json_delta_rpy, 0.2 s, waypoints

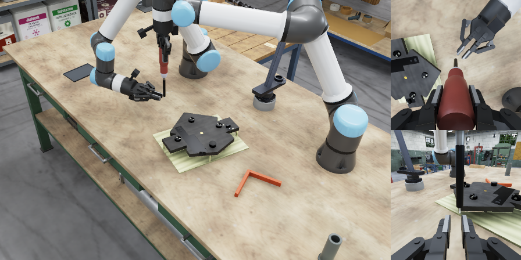R 423 -256 98, -49 87 -10, 87 49 -1, 15. L 409 -218 307, 0 0 -100, -38 -93 0, 36. Camera 1241 849 1063, -53 -55 -64, -74 67 4

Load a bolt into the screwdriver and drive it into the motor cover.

{"right": {"position": {"x": 4.7, "y": -25.9, "z": 0.4}, "rotation": {"roll": -3.3, "pitch": 1.0, "yaw": -2.5}}, "left": {"position": {"x": 3.7, "y": 26.0, "z": 4.6}, "grip": 0.00}}
